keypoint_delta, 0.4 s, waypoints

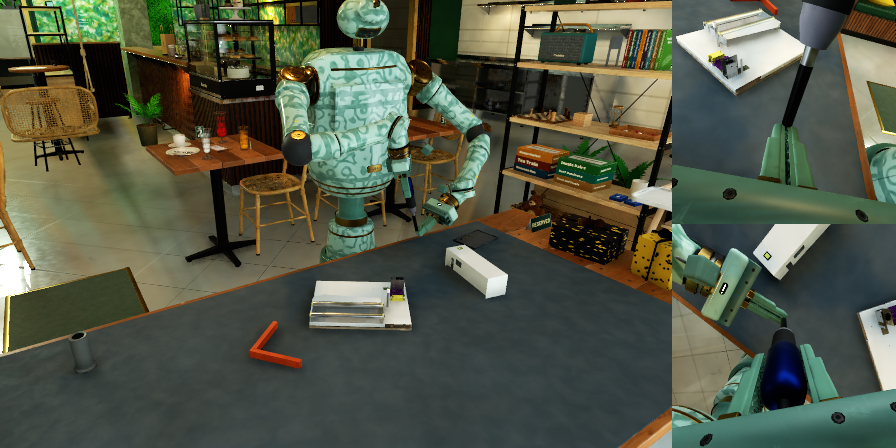R 219 473 1385, 25 96 15, -18 20 -96, 35. L 271 624 1414, -72 55 -44, -52 0 85, 1. Base. Camera 1505, 0 39 92, 100 0 0

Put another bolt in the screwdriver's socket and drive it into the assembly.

R502499501516498480481501520 L500501498502499496497499504 B500500500
